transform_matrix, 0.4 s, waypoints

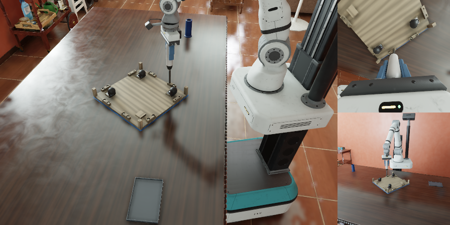R 435 -169 173, 0 0 -100, 15 -99 0, 30. Base. Camera 612 829 776, -13 -72 -68, -99 17 0
matrix: 0.989 0.150 0.004 0.435 0.150 -0.989 0.003 -0.169 0.005 -0.002 -1.000 0.173; gripper: 0.030
base: 0.000 0.000 0.000

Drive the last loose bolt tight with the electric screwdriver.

matrix: 0.989 0.149 0.003 0.435 0.149 -0.989 0.003 -0.169 0.003 -0.003 -1.000 0.169; gripper: 0.000
